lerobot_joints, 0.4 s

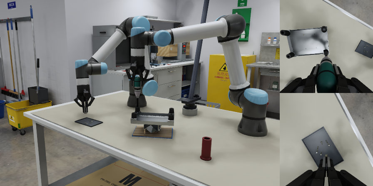R joints -19 10 123 134 80 99, 557 -402 80, 7 16 -98, 89 -46 -1, 2. L joints 43 18 82 100 90 70, 422 -101 260, 0 -1 -100, 46 -89 1, 35. Camera 1437 778 503, -74 -63 -22, -65 76 0
{"right_j1.pos": -18.6, "right_j2.pos": 10.1, "right_j3.pos": 123.0, "right_j4.pos": 134.1, "right_j5.pos": 80.2, "right_j6.pos": 99.1, "right_grip.pos": 2, "left_j1.pos": 43.0, "left_j2.pos": 18.2, "left_j3.pos": 81.7, "left_j4.pos": 100.3, "left_j5.pos": 90.0, "left_j6.pos": 70.2, "left_grip.pos": 41}

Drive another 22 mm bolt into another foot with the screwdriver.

{"right_j1.pos": -22.0, "right_j2.pos": 0.6, "right_j3.pos": 130.0, "right_j4.pos": 129.6, "right_j5.pos": 63.9, "right_j6.pos": 91.8, "right_grip.pos": 0, "left_j1.pos": 43.0, "left_j2.pos": 18.2, "left_j3.pos": 82.4, "left_j4.pos": 101.1, "left_j5.pos": 90.1, "left_j6.pos": 69.8, "left_grip.pos": 30}
